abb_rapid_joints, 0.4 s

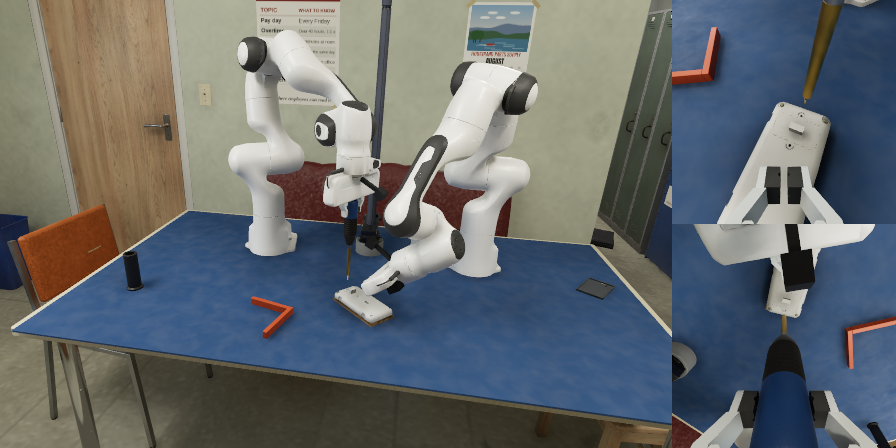R joints 31 -15 18 143 6 51 -15, 350 -25 277, 1 0 -100, 87 -50 0, 37. L joints 2 21 27 140 76 45 28, 402 42 94, -28 -75 -60, -93 36 -1, 5. Camera 1489 128 681, -92 -16 -36, -18 98 2
T_ROB_R: MoveAbsJ [30.6,-14.8,18.3,143.0,6.0,50.8,-15.4], vmax, fine, tool0;
T_ROB_R: g_MoveTo 36.9;
T_ROB_L: MoveAbsJ [2.4,20.7,26.9,140.2,76.1,45.5,28.0], vmax, fine, tool0;
T_ROB_L: g_MoveTo 5.0;

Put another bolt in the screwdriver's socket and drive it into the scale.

T_ROB_R: MoveAbsJ [30.5,-13.4,18.6,144.1,5.7,48.3,-15.1], vmax, fine, tool0;
T_ROB_R: g_MoveTo 26.9;
T_ROB_L: MoveAbsJ [8.8,24.5,24.2,137.1,65.5,33.6,36.4], vmax, fine, tool0;
T_ROB_L: g_MoveTo 7.5;
